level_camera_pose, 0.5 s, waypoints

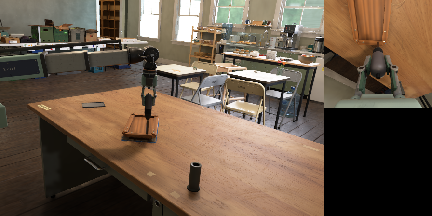R -43 374 1238, 1 100 -1, 100 -1 5, 34. Base. Camera 578, 2 31 95, 100 -6 0
R489594559501600499600499505034 B500500500

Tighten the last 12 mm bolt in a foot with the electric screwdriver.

R489596560500600499600500504024
